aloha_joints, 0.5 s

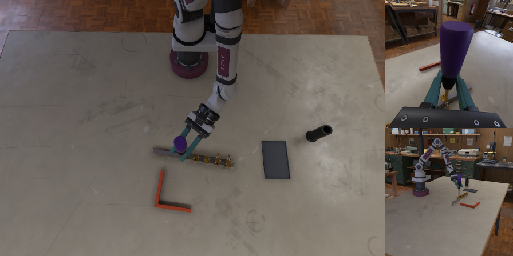R joints -21 32 129 -123 61 -37, 445 -27 151, 66 -55 -51, -64 -77 0, 29. Camera 559 9 781, -30 1 -95, -1 100 1
[-0.359, 0.553, 2.254, -2.154, 1.057, -0.649, 0.36]

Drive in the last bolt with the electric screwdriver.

[-0.359, 0.563, 2.254, -2.163, 1.059, -0.639, 0.00]
